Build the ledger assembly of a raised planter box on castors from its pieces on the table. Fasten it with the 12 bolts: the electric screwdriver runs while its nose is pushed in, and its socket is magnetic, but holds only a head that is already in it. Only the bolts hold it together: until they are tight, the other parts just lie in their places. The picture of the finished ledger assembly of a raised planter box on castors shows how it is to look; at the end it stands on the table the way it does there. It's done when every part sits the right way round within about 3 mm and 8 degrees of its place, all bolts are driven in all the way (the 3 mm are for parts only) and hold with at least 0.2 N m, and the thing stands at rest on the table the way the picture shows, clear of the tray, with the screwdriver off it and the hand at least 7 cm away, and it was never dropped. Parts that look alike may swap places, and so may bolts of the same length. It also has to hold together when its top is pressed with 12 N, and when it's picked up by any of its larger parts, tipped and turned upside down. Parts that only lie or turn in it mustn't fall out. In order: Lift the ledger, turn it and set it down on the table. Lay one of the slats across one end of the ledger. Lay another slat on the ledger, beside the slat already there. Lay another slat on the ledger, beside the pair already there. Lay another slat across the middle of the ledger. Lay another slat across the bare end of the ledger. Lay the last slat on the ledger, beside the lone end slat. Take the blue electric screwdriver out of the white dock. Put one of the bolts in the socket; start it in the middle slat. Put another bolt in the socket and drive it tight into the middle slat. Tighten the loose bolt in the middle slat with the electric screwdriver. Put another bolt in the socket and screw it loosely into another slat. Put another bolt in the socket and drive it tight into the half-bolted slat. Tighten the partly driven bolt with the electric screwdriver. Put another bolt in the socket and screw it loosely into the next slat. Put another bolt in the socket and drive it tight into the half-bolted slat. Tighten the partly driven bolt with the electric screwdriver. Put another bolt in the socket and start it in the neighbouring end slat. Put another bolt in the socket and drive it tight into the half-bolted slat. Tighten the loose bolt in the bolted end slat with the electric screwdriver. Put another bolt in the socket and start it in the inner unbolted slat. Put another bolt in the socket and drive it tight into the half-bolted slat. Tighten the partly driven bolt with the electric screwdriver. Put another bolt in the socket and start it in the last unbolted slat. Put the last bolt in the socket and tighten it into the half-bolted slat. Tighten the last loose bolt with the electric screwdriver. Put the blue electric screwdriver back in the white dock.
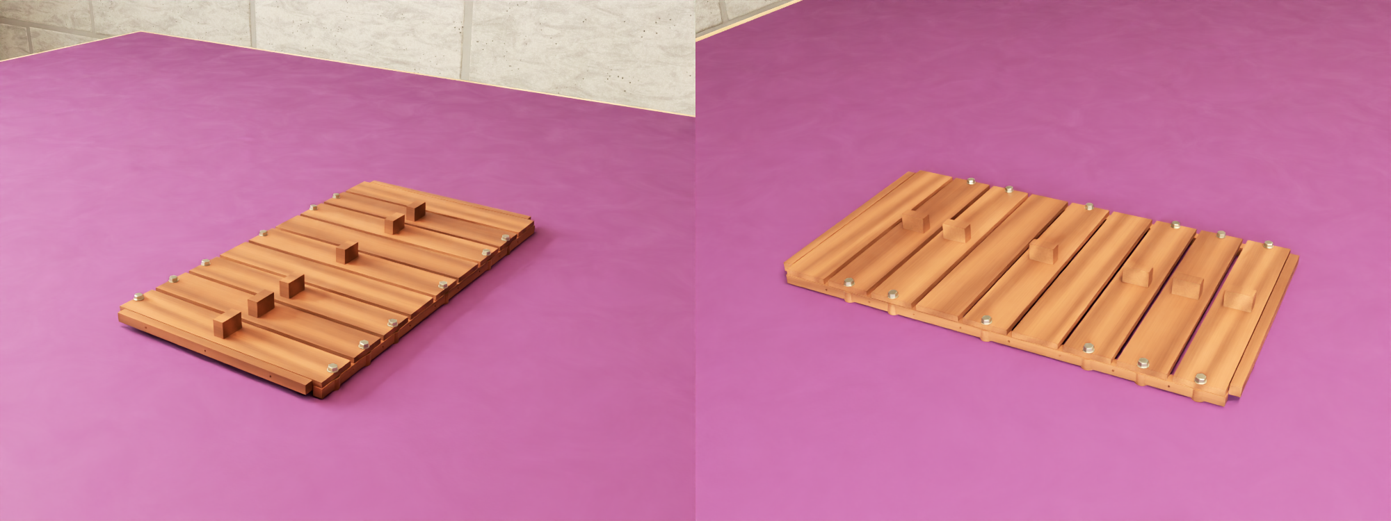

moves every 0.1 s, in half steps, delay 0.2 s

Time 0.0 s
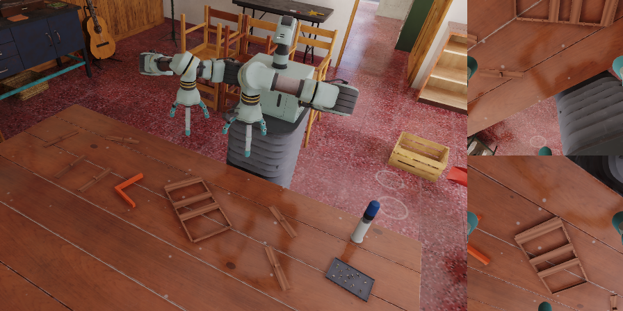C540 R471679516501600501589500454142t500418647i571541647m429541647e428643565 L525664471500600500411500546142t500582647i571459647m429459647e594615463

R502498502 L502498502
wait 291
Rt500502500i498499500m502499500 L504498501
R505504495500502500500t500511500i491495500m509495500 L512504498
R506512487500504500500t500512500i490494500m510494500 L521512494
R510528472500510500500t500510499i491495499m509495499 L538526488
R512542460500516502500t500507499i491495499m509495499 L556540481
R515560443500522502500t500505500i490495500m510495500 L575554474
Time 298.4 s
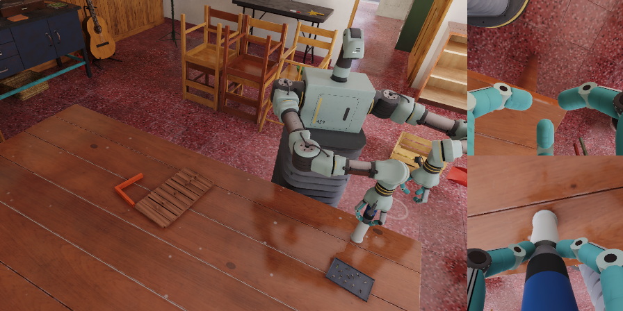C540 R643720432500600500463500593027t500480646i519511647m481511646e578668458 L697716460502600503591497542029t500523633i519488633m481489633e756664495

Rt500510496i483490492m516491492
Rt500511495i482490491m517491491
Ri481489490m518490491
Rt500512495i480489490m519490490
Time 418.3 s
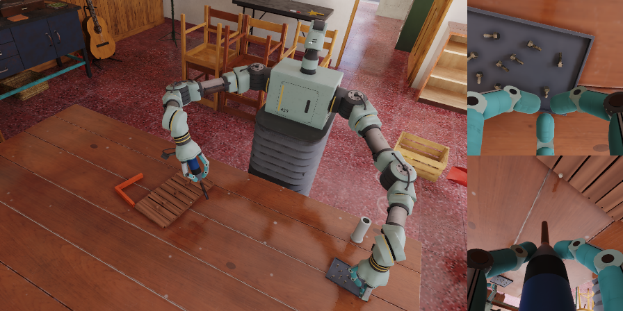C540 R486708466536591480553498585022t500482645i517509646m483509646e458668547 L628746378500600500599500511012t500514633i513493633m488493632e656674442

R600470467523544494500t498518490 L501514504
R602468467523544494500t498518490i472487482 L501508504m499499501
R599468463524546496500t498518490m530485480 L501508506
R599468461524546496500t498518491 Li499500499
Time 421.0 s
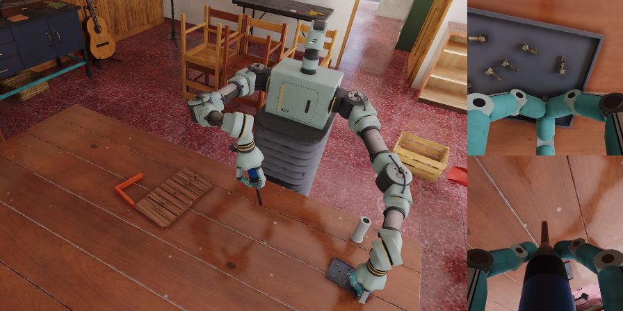C540 R536695447531595492594471515022t500482646i517509646m483509646e485660510 L627751377500600499600500509000t500509631i507496631m493496629e654677442

Rt498518491 L501478506
Rt498518491 L499464506500504500500t500498500m502500500
Rt498518491 L492448511501514504500
Rt498518491 L483446521501532508500m501501500
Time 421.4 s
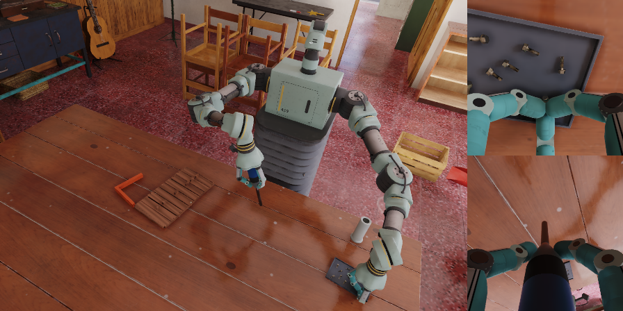C540 R536695447531595492594471515022t500482646i517509646m483509646e485660510 L627750378500600500600500509001t500509631i507496631m493496629e654676442

Rt498518491 L469452531502556514500t500498499i497502498
Rt498518491 L457464544501578520500m502501500
Rt498518491 L444478554498600527500
Rt498518491 L435486561493614532500
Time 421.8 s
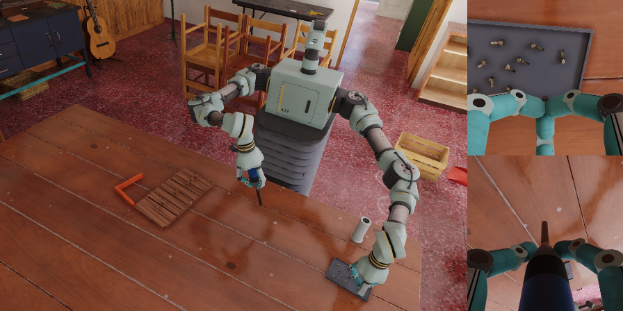C540 R536695447531595492594471515022t500482646i517509646m483509646e484660510 L625742380496600501600504494000t500508631i507496631m493496630e659672442

R501496504t498518491 L429492564489622534500
Rt498518491m529486481 L429494564484622537500
R501498504t498518491 L429492564478620540500
R501500504t498518490m530486480 L431494564473618543500
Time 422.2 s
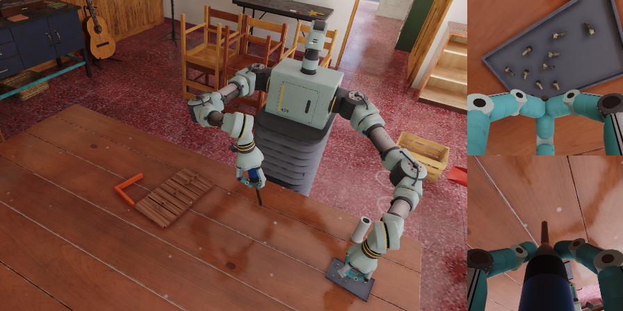C540 R536695447531595492594471515022t500482646i517509646m483509646e484660510 L614740389481598505574518436000t500508631i507496631m493496630e666672444

R502504502t498518490 L429494564467618544500
R502506502t498518490 L429496564461616545500
R502508502t498518491m529486481 L429494562457612546500
R503506504t498518491 L431496562451610547500
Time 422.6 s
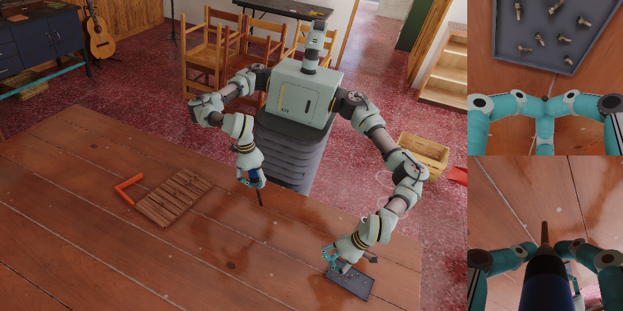C540 R536695447531595492594471515022t500482645i517509646m483509646e485661510 L602739400464592511509515402000t500508631i507496631m493496630e670675446

R503504504t498518490 L429494562447606549500
Rt498518490m530485480 L429496564441604550500
Rt498518490 L428494567438600553500
Rt498518491 L430494566432598554500
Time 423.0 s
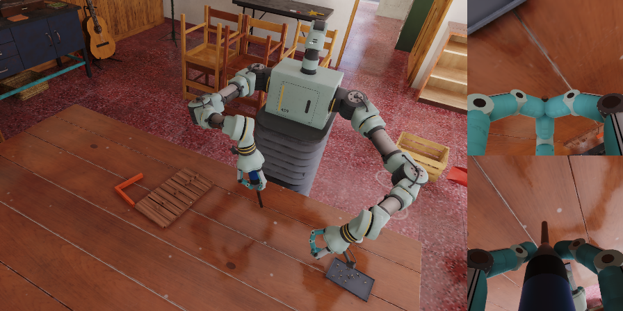C540 R537697447531595492594471515022t500482645i517509646m482509646e485662510 L589738410448584516446482418000t500508631i507496631m493496630e672680448

Rt498518491m529486481 L430494566428594556500
Rt498518491 L431496564424588557500
Rt498518490 L429498564420584558500
Rt498518490m530486480 L429496564416580558500
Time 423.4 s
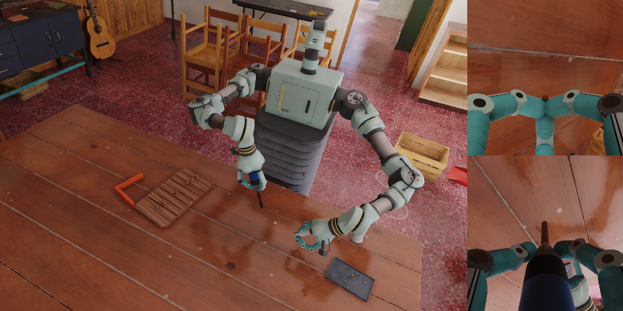C540 R537698447531595492594471515022t500482645i517509646m482509646e485662510 L577738421434572521425439474000t500508631i507496631m493496630e672687451

Rt498518490 L428496565412576559500
Rt498518490 L429494564412570559500
Rt498518491m529486481 L429494562414562557500
Rt498518491 L434490555421552551500
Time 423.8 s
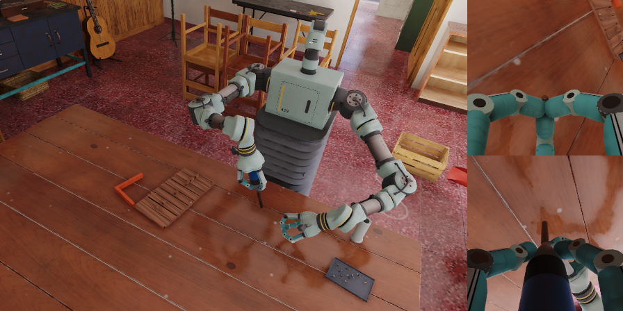C540 R537698447531595492594471515022t500482645i517509646m483509646e485662510 L564737432422558524454421541000t500508631i507496631m493496630e670695454

Rt498518490 L441488546436538543500
Rt498518490m530486480 L453486534455526532500
Rt498518490 L467486522473514519500
Rt498518490 L480488513
